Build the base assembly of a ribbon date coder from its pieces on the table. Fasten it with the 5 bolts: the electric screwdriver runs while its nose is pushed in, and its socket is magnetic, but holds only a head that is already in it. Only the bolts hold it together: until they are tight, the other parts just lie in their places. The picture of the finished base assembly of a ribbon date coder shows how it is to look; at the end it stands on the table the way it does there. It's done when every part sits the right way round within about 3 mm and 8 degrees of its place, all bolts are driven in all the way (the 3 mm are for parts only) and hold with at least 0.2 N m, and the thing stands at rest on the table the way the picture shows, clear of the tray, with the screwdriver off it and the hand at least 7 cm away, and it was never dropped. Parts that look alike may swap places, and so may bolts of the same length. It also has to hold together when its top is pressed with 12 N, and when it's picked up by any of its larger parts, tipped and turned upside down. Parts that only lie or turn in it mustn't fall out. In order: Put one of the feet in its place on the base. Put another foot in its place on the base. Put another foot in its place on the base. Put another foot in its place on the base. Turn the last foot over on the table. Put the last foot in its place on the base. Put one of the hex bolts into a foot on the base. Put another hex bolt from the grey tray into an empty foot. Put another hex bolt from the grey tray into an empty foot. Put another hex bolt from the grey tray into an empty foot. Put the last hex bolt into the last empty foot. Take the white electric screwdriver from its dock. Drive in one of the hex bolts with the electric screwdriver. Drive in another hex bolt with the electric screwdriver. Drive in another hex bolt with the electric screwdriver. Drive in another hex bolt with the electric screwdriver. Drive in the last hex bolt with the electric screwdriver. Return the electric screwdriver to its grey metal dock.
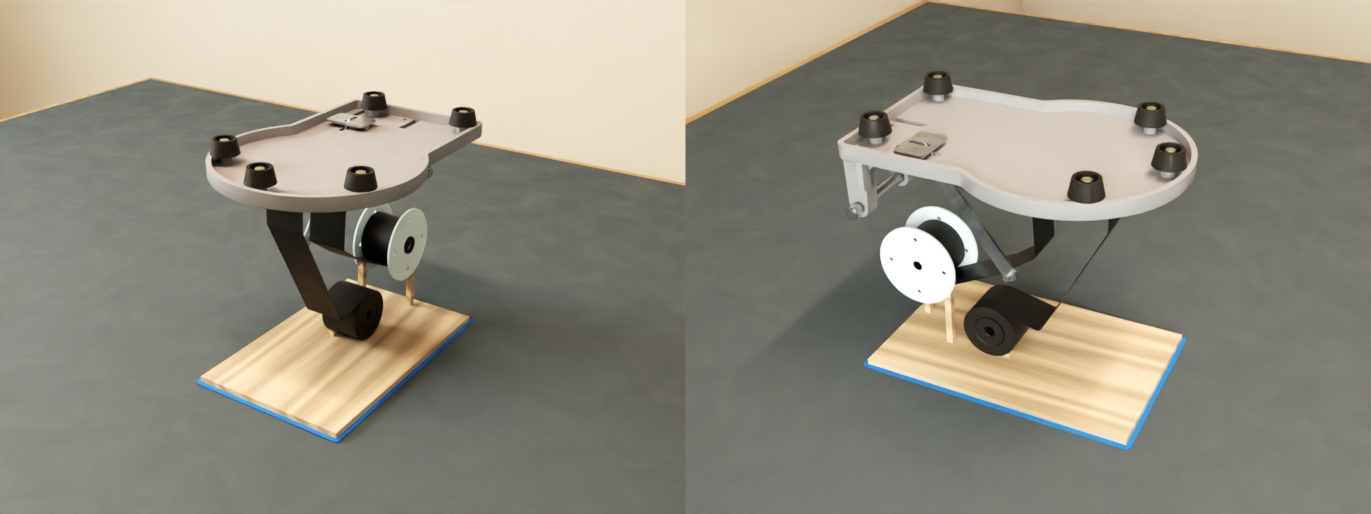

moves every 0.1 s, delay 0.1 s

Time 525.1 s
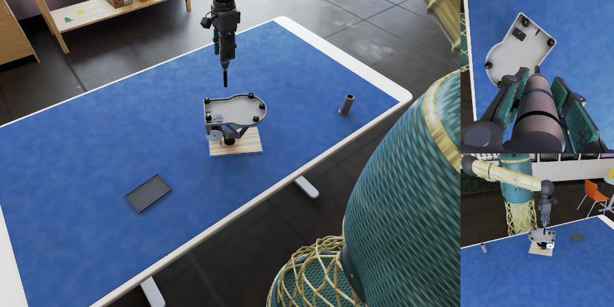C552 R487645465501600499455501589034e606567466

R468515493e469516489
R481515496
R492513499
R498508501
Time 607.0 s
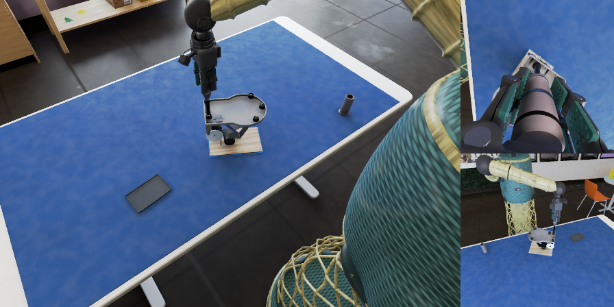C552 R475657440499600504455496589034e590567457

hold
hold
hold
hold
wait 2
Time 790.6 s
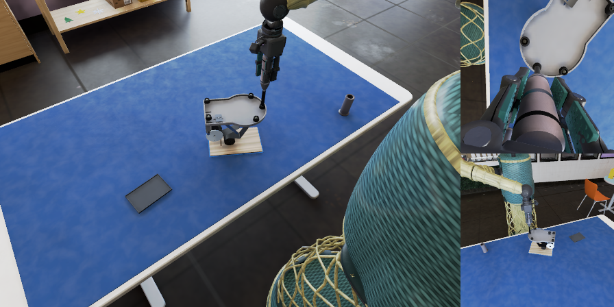C552 R526659455499600499455500589034e639564474

hold
R500503500
hold
R499503500
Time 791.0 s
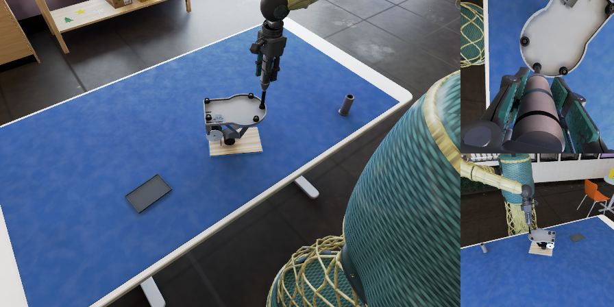C552 R526660455499600499455500589034e639564474

R500504500
hold
hold
R500503500
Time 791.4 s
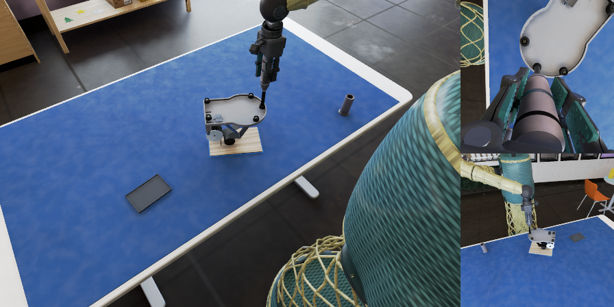C552 R526660455499600499455500589034e639565474

hold
hold
R500503500
hold
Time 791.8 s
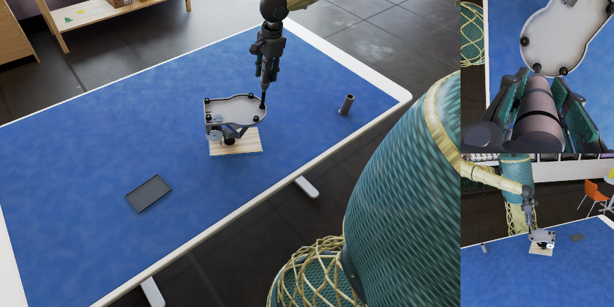C552 R526660455499600499455500589034e639565474

hold
R500503500
hold
R500503500
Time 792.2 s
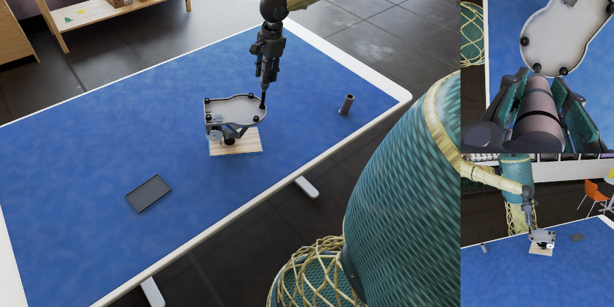C552 R526660455499600499455500589034e639565474

R500504500
hold
hold
hold
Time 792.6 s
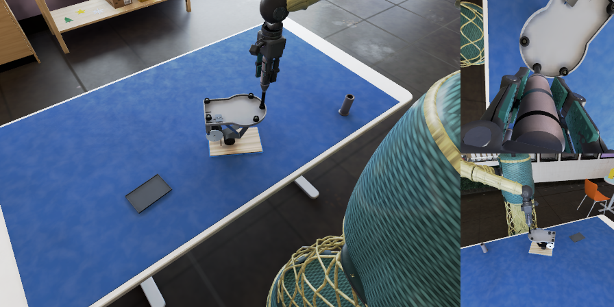C552 R526661455499600499455500589034e639565474

hold
hold
hold
hold
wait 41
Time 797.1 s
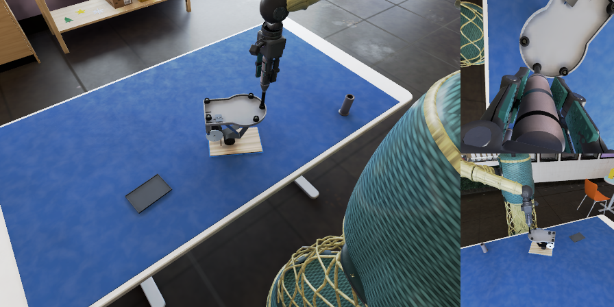C552 R526661455499600499455500589034e639565474

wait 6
R500496500
R501486499
R511480503e515492499
R526477510
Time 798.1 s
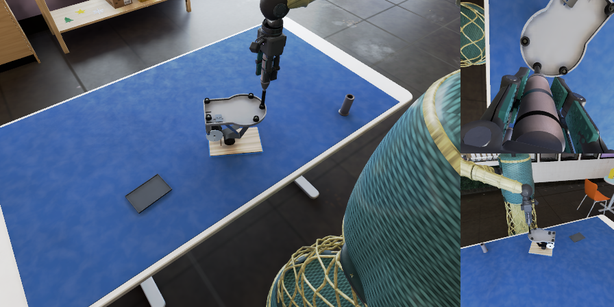C552 R526657455499600499455500589034e639563473

R540482517e544496501
R547489520
R549494521e553502500
R549495520
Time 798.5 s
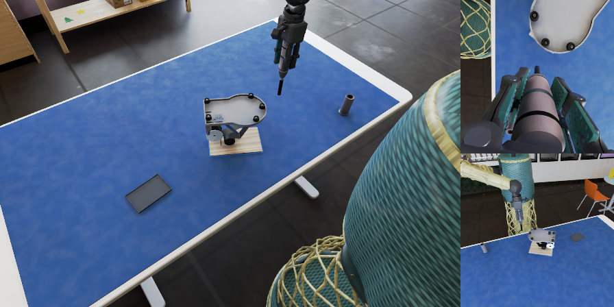C552 R544651463499600499455500589034e657561474

R549497519e552506496
R550499519
R550502520e550511494
R549503520
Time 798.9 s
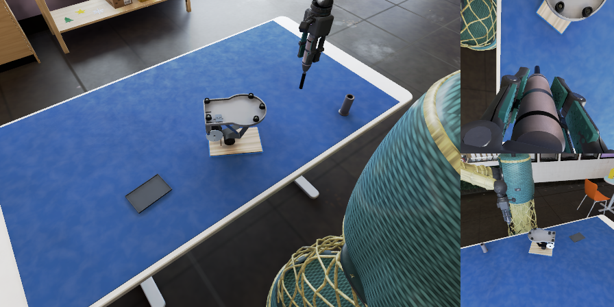C552 R565651471499600499455500589034e680564472

R549506520e548515491
R548507520
R548509521
R546510522e543519487
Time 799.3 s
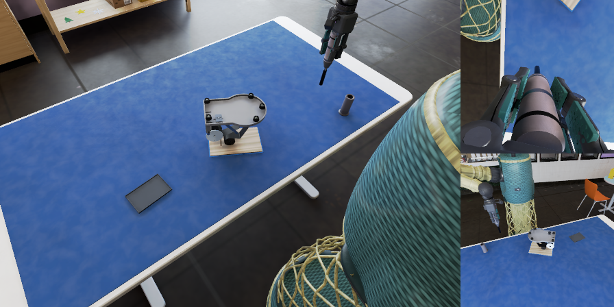C552 R587654480499600499455500589034e702570468

R546512521
R548515519
R548517518e539522484
R545520517
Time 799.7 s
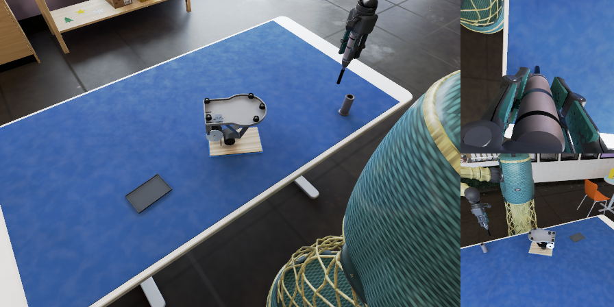C552 R608660489499600499455500589034e721578462

R540526516
R535531514
R526531510e516520493
R515528506
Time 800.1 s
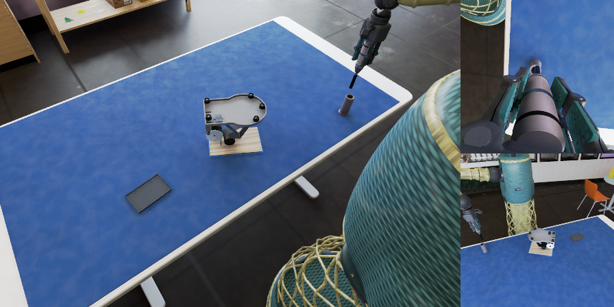C552 R624673496499600499455500589034e734588455

R507523503
R502515501
R500506500
hold
